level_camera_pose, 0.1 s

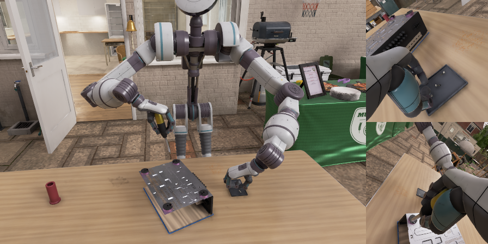R -99 504 1009, 17 98 -1, 98 -17 -5, 24, tips 20 34 153, 33 78 154, 8 80 154. L 246 760 898, 1 100 10, 99 0 -14, 0, tips 24 -44 133, 27 -71 135, 9 -54 93. Base. Camera 782, 0 42 91, 100 1 0
R475626502517598499598483495024t500500500i500500500m500500500 L561690474501600510599500486000t500500500i500500500m500500500 B500500500

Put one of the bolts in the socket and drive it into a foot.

R475626502517598499598483495010t503532489i498484495m500485494 Lm500500499
